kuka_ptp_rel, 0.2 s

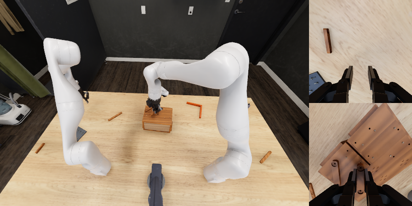R joints 54 31 9 90 -4 60 -92, 389 27 937, 1 -2 -100, -75 -67 1, 13. L joints -11 43 37 91 -30 56 14, 489 601 861, 0 -1 -100, 68 -73 0, 30. Camera -83 4 1581, 64 4 -77, 6 -100 0

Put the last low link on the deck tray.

R: PTP_REL {A1 -0.05, A2 0.21, A3 -0.02, A4 -0.08, A5 -0.03, A6 -0.13, A7 0.04}
R: GRIP(0.0)
L: PTP_REL {A1 -0.56, A2 0.34, A3 -0.14, A4 -0.41, A5 -0.07, A6 0.05, A7 0.33}
L: GRIP(29.8)
